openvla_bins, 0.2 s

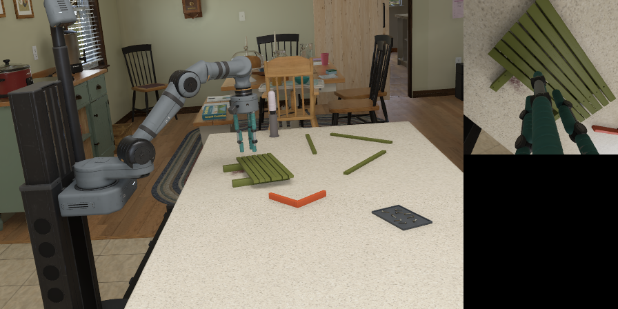R 66 -27 2057, 11 97 22, 98 -14 16, 40. Base. Camera 631, -8 -96 -27

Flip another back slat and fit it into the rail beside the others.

128 128 128 128 128 128 80 128 170 128
